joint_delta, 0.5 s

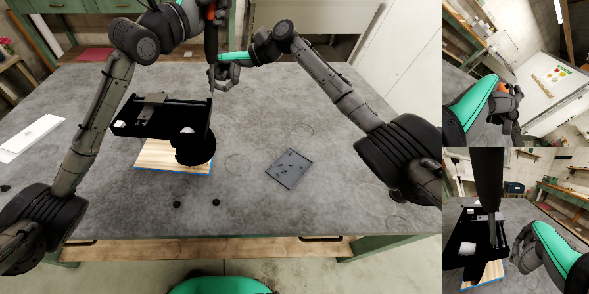R joints 73 17 -47 58 93 -69 -19, 620 7 220, -26 43 -86, 64 75 19, 0, tips 18 41 106, 19 51 107, 7 44 65, -10 42 57, -21 41 52. L joints 49 18 -29 109 43 -38 90, 570 -52 454, 14 -99 6, -99 -14 -9, 0, tips 36 -65 101, 20 -36 70, 6 -35 69, -9 -31 64, -22 -32 60. Torso joints 245. Base. Camera 136 -1 533, 64 -1 -77, -1 -100 0

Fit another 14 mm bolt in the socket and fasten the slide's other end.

R498503499507497503506500t501502499i501498499m500500500r499500501l500500500 L485530509463553539460500t498496498i502493485m500491486r499490490l499490489 B500500500
